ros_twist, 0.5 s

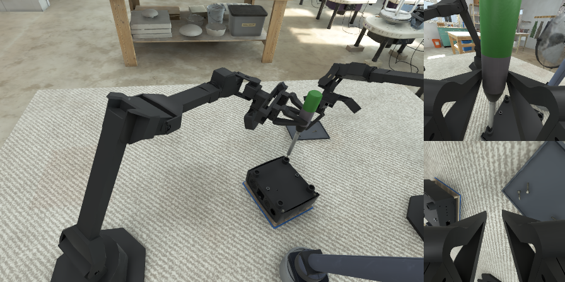R 427 -181 72, -36 36 -86, 60 -62 -51, 22. L 286 -46 244, -63 -76 -15, -77 64 0, 32. Camera -121 261 625, 67 -13 -73, -14 -99 5

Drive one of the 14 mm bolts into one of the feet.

right_twist: {linear: {x: 0.037, y: -0.060, z: -0.035}, angular: {x: -0.02, y: -0.60, z: 0.83}}
right_gripper: {position: 0.022}
left_twist: {linear: {x: 0.000, y: 0.000, z: -0.001}, angular: {x: 0.00, y: 0.00, z: 0.00}}
left_gripper: {position: 0.027}
